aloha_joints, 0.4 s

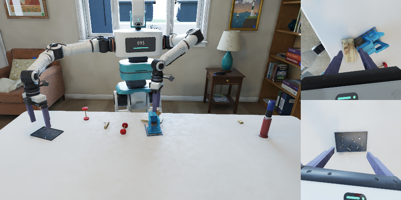R joints 81 73 -94 61 -86 77 -149, 438 -617 84, 0 0 -100, 69 72 0, 119. L joints 105 12 -120 94 -76 60 -45, 444 26 102, 2 -4 -100, 87 -50 3, 60. Torso joints 360. Base. Camera 1511 -279 642, -89 22 -40, 24 97 0
[1.831, 0.209, -2.101, 1.637, -1.325, 1.054, -0.791, 0.47, 1.411, 1.277, -1.643, 1.057, -1.498, 1.351, -2.600, 0.93, 0.360, 0.000, 0.000, 0.000]

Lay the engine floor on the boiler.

[1.821, 0.205, -2.099, 1.623, -1.313, 1.064, -0.804, 0.45, 1.408, 1.273, -1.643, 1.052, -1.497, 1.349, -2.601, 0.93, 0.361, 0.000, 0.000, 0.000]
